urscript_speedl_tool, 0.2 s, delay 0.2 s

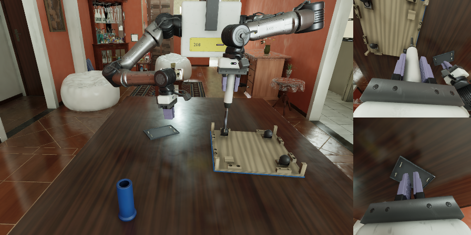R -30 368 893, 10 99 -4, -35 0 -94, 9. L 192 197 754, -2 100 -3, -100 -1 9, 30. Base. Camera 466, 0 39 92, 100 -1 0

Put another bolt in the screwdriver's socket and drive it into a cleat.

speedl(in_tool([-0.066, -0.102, 0.060, 0.11, -0.40, 1.02]), a=5) # right
rq_move(229) # right
speedl(in_tool([0.047, -0.224, 0.002, 0.04, -0.01, -0.09]), a=5) # left
rq_move(252) # left
set_base([0.000, 0.000, 0.00])
